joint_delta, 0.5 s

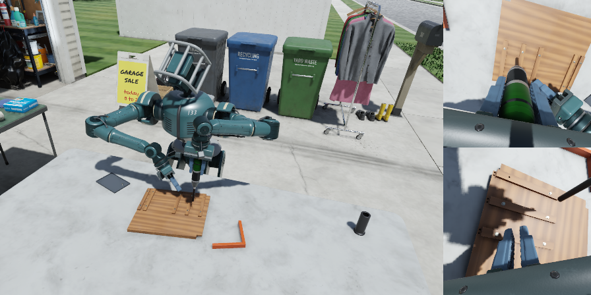R joints 92 23 -102 114 -104 42 -33, 380 88 75, 11 60 -79, 74 48 47, 10. L joints 114 49 -94 103 -68 95 -116, 435 198 236, 1 -10 -99, 14 -98 10, 35. Torso joints 280. Base. Camera 1360 533 930, -83 -21 -51, -27 96 4

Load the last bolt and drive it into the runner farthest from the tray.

R609671408633501532070500 L414522597600568313300465 B500500500
